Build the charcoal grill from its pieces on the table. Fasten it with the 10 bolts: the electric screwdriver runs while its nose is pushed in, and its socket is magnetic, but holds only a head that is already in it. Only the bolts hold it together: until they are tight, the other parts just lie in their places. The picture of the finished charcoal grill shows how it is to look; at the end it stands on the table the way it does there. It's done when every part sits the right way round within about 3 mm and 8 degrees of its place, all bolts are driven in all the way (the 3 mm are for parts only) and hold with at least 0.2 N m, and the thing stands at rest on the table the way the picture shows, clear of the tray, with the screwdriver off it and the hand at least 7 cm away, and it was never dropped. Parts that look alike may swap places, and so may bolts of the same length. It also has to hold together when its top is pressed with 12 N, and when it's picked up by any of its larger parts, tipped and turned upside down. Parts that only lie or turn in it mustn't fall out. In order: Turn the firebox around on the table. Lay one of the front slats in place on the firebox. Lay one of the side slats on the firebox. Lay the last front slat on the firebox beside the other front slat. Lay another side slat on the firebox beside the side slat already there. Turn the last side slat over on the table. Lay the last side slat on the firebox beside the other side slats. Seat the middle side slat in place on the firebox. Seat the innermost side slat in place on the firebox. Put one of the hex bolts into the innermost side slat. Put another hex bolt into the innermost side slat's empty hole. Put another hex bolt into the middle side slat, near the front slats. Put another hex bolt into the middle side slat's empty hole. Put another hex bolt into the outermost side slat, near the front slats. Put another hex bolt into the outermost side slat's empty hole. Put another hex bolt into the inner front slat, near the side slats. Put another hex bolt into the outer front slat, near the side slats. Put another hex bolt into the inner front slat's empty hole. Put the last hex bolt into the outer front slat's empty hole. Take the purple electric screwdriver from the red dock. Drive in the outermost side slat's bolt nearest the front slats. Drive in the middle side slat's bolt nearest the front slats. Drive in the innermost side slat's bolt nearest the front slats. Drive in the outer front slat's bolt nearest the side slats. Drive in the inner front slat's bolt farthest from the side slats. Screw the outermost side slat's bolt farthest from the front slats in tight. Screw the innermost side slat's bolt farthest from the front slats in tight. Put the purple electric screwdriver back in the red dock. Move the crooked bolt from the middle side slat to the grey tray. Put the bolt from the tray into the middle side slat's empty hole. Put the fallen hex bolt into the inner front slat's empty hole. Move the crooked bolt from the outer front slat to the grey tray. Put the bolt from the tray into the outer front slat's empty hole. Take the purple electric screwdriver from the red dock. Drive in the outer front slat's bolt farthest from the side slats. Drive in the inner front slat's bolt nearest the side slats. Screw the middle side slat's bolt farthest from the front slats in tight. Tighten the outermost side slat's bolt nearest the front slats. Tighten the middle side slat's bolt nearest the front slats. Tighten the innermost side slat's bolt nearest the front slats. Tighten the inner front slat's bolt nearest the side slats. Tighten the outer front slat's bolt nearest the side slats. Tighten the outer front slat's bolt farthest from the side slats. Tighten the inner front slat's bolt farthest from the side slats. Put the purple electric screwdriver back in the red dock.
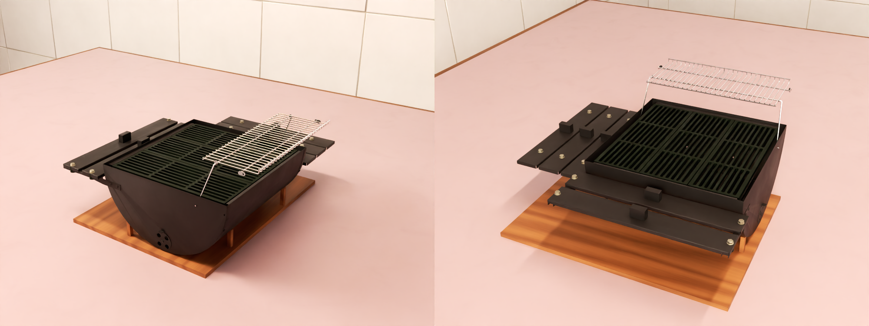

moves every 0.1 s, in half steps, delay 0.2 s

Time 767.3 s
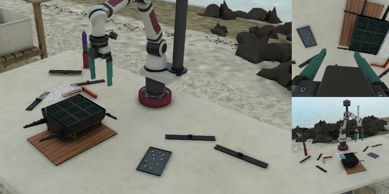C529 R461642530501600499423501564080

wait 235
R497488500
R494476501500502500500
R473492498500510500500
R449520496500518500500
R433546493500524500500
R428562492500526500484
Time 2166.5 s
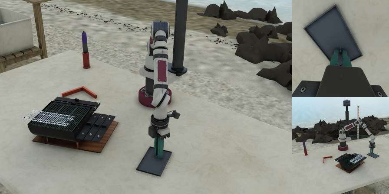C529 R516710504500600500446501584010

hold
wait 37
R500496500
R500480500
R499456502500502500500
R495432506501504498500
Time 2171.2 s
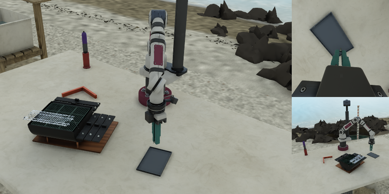C529 R511691508506600501455502589007

R426482564512544473500
R425488562509544474500
R423490561507546472500
R422490560505546473500
R423490558502544473500
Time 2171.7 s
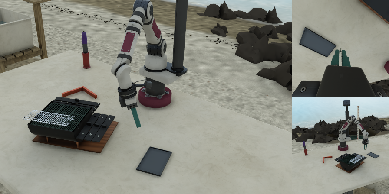C529 R492684523530595503491499600007

R423492558499544473500
R420492556498544475500
R421490554495544475500
R420488553492546475500
R420488553489546475500
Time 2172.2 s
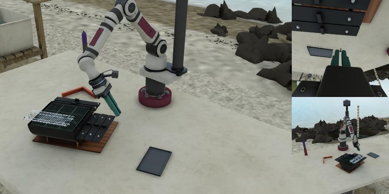C529 R471681538551585485532498595007

R417488553485546477500
R415488552484546479500
R414488551483548480500
R414488551480548483500
R412488552479548485500
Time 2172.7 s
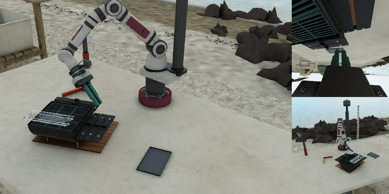C529 R449677551555568452567498574007

R411488554477548486500
R408488554478550489500
R406488554475552492500
R406490554474552494500
R406496554474550497500
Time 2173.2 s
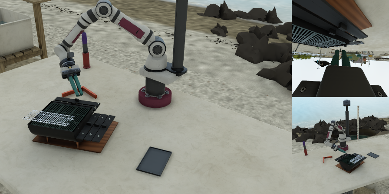C529 R425674565534549420592499538007

R403506554474552500500
R416522547479546501500
R443542531486532501500
R469550516493518502500
R486546504
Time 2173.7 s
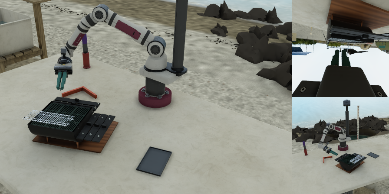C529 R402676579498529404600500498007

R496532499500504500500
hold
hold
hold
hold
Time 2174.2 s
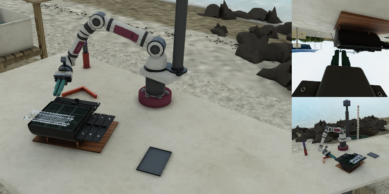C529 R400684579492527404600500492007

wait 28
R500502500
R500504500496500502500
R500504500493500502500
R497504500
R496504502
